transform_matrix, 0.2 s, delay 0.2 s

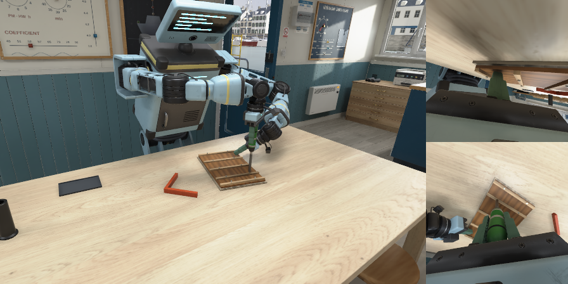R 513 86 940, 0 0 -100, 50 -87 0, 30. L 326 167 790, -55 -55 -63, 71 -70 0, 0. Base. Camera 1241 -632 1321, -76 54 -37, 57 82 3
right matrix: 0.865 0.501 -0.003 0.513 0.501 -0.865 0.000 0.086 -0.003 -0.002 -1.000 0.940; gripper: 0.030
left matrix: 0.446 0.710 -0.546 0.326 0.447 -0.705 -0.551 0.167 -0.775 0.001 -0.631 0.790; gripper: 0.000
base: 0.000 0.000 0.000

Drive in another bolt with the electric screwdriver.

right matrix: 0.865 0.501 -0.004 0.513 0.501 -0.865 -0.001 0.085 -0.004 -0.001 -1.000 0.939; gripper: 0.000
left matrix: 0.450 0.709 -0.543 0.325 0.455 -0.705 -0.544 0.168 -0.768 -0.002 -0.640 0.784
